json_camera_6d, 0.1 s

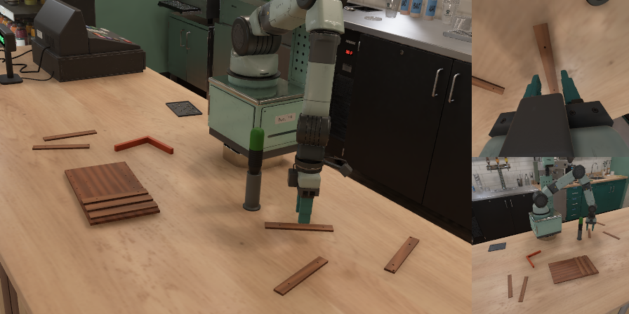R 166 139 1396, -6 91 41, 0 -41 91, 42. Camera 736, 6 -91 -41
{"arm": {"position": [0.166, 0.139, 1.396], "rotation": [-0.998, -0.052, -0.023, 0.001, -0.412, 0.911], "gripper": 0.042}}

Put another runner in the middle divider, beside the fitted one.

{"arm": {"position": [0.166, 0.148, 1.401], "rotation": [-0.998, -0.052, -0.023, 0.001, -0.412, 0.911], "gripper": 0.042}}
